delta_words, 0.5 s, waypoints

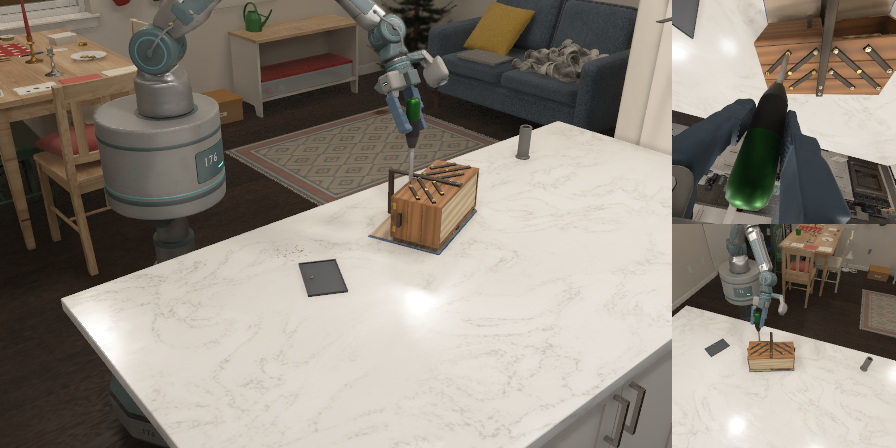R 204 611 1675, 32 85 -41, 78 0 62, 36. Base. Camera 1674, -1 47 88, 100 1 0

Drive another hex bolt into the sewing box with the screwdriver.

R right 2 down 2 near 1 tipaway 0 close 36 B500500500
